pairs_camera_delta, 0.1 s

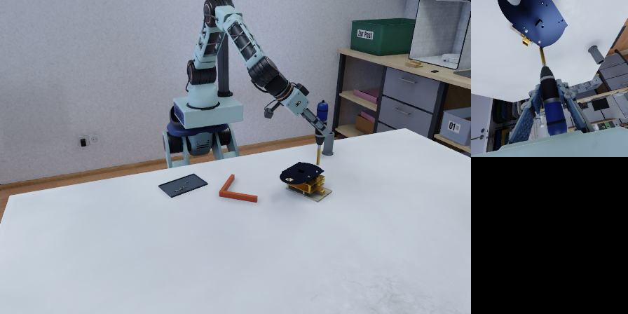R 275 -95 1203, 69 53 49, -28 -42 86, 34. Base. Camera 663, -1 -90 -43

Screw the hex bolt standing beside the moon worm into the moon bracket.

position x=+0 y=+8 z=+4 rotation rx=-0.2 ry=+0.0 rz=+0.0 grip=-14 | base forward=+0 left=+0 turn_left=+0.0
